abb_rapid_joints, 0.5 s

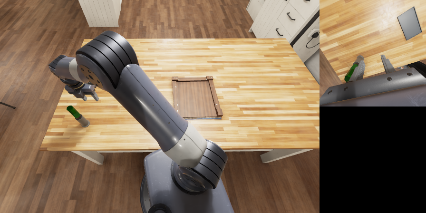R joints -44 54 61 -5 64 60, 484 384 970, 6 -4 -100, -25 -97 3, 50. Torso joints 571. Base. Camera 7 140 1580, 50 -11 -86, -22 -98 0
MoveAbsJ [-43.9,53.9,61.3,-5.1,63.7,60.4], vmax, fine, tool0;
g_MoveTo 49.6;
Set_torso [570.6];
Set_base [0.0,0.0,0.0];

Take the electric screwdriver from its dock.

MoveAbsJ [-50.3,62.1,41.6,-1.0,75.7,59.1], vmax, fine, tool0;
g_MoveTo 54.6;
Set_base [0.0,0.1,0.0];
